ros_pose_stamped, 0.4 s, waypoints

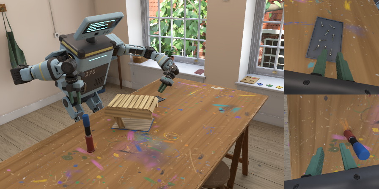R 424 -428 280, 0 0 -100, 91 41 0, 35. L 445 363 59, -21 -70 -69, -96 29 0, 21. Base. Camera 1550 -1178 868, -59 70 -40, 78 62 -6
right_pose: {position: {x: 0.4240, y: -0.4278, z: 0.2797}, orientation: {x: -0.543, y: -0.840, z: -0.001, w: 0.001}}
right_gripper: {position: 0.0350}
left_pose: {position: {x: 0.4449, y: 0.3628, z: 0.0594}, orientation: {x: 0.549, y: -0.736, z: 0.236, w: 0.318}}
left_gripper: {position: 0.0207}
base: {forward: 0.0000, left: 0.0000, turn_left: 0.000}

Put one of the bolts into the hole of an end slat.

right_pose: {position: {x: 0.4243, y: -0.4281, z: 0.2796}, orientation: {x: -0.543, y: -0.840, z: 0.000, w: 0.001}}
left_pose: {position: {x: 0.4425, y: 0.3584, z: 0.0442}, orientation: {x: 0.536, y: -0.722, z: 0.258, w: 0.354}}
base: {forward: 0.0002, left: 0.0001, turn_left: 0.000}
